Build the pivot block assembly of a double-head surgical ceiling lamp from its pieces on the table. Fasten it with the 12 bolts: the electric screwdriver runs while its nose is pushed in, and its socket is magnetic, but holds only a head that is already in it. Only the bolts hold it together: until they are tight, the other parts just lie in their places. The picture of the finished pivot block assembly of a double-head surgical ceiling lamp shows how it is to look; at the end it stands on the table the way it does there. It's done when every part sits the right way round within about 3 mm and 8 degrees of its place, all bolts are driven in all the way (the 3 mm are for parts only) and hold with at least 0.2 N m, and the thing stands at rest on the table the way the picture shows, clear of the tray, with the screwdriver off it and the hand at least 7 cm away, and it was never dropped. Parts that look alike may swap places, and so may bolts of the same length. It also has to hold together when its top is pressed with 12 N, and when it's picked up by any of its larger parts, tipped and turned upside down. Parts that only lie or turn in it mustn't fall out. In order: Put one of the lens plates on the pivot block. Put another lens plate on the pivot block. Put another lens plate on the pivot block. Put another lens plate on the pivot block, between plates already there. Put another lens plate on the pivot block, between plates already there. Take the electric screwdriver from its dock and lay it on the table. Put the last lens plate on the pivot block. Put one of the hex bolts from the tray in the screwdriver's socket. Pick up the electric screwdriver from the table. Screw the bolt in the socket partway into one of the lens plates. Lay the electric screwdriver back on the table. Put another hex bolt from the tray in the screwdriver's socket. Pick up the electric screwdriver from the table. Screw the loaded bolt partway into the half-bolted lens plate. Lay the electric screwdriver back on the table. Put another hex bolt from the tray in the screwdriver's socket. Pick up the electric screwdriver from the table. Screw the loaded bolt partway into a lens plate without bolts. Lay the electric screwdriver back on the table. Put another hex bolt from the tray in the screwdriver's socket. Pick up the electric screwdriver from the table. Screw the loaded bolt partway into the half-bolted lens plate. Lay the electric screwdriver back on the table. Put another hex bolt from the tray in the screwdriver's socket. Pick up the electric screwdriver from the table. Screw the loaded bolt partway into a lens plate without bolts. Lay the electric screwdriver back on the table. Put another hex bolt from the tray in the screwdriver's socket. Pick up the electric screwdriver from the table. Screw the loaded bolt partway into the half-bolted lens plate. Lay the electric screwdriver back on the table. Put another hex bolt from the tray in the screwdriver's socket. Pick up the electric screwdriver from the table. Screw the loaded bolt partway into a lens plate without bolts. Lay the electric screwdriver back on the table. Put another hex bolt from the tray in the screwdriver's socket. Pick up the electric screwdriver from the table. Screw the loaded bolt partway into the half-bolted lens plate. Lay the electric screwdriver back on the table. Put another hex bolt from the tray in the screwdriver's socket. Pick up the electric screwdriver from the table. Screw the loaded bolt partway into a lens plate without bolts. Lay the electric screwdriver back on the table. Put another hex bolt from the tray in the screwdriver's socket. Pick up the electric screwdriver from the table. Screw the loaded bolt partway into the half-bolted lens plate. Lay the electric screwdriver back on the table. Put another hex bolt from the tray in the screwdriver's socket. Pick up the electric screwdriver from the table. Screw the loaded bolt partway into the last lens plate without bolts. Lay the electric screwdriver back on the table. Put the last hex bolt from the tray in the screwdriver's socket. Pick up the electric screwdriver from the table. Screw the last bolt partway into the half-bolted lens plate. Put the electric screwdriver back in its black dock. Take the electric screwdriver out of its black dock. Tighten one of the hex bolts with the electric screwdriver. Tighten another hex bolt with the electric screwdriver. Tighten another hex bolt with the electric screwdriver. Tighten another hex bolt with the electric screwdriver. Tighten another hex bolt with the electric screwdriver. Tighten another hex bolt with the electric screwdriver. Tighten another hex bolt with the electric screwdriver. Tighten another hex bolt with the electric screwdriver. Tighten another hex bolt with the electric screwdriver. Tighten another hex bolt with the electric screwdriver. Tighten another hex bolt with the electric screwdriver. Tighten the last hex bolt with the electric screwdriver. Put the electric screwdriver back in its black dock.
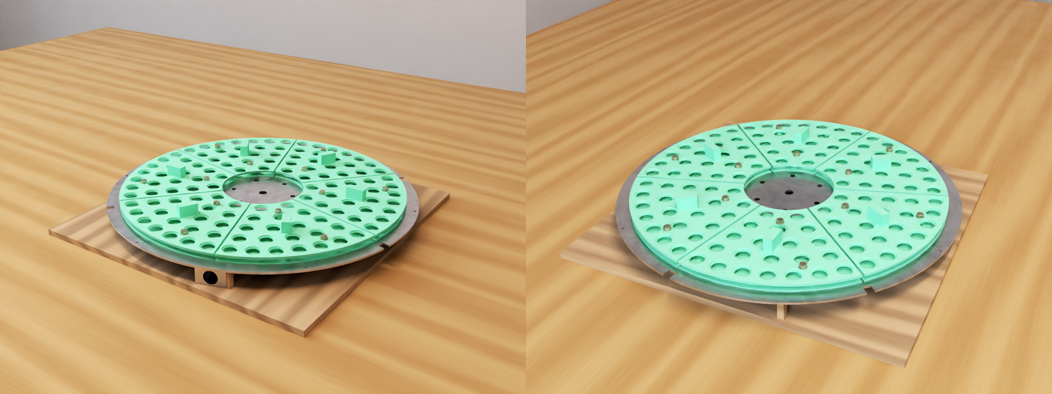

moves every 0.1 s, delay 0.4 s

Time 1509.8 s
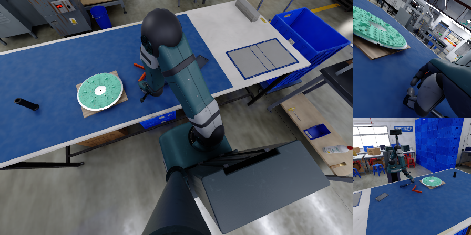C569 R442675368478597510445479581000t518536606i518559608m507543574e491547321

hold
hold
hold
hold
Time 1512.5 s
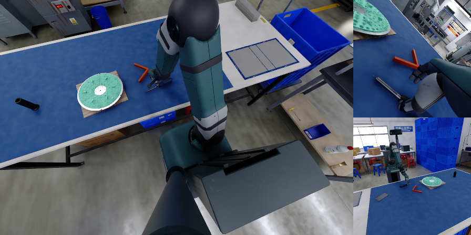C569 R465662379497600504449495586052t516515624i521581625m504584625e508536315

R502500501
hold
hold
hold
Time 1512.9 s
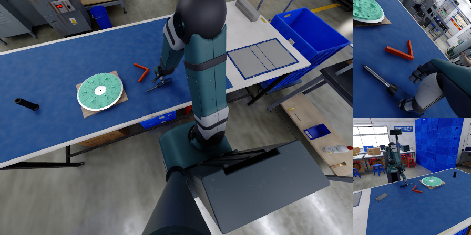C569 R473662384502600501452500588055t515513624i521582625m504583625e511536316

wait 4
R500501500
R500507500
R499514500
R499518500500501501500
R499518500
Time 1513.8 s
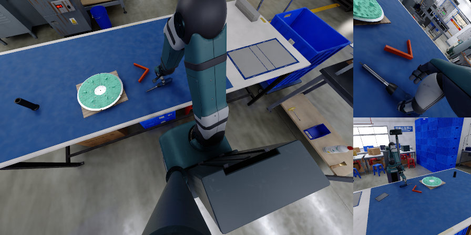C569 R474662384503600501452500588058t515510625i521583625m504584625e511536316

R499516500
R499514500
R499511500
R500509500
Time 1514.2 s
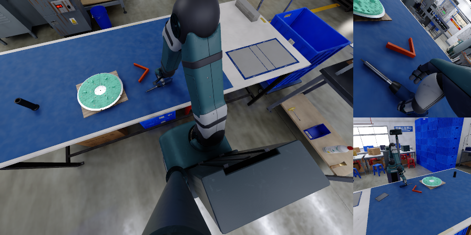C569 R473668384502600501453500588058t515510625i521583625m504584625e509538320

R500505500
hold
hold
Rt500506500i500495500m500495500
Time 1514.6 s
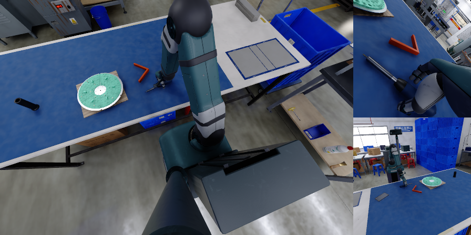C569 R473673384502600501453500588058t515510625i521583625m504584625e507542324

hold
Ri500495500m500495500
Rt500505500i500495500m500495500
Rt500501500i500499500m500499500
Rt500509498i500494499m500497499
